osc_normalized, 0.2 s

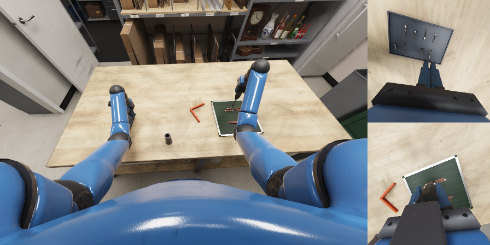R 665 -400 206, 33 -6 -94, -17 -99 0, 37. L 627 341 45, -1 -2 -100, 100 -9 -1, 5. Base. Camera 99 -4 773, 52 -3 -86, -6 -100 0

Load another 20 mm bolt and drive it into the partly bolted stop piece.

[-0.010, 0.003, -0.030, 0.000, 0.000, 0.000, 0.42, 0.001, 0.053, -0.064, -0.097, -0.006, 0.013, 0.84, 0.000, 0.000, 0.000]
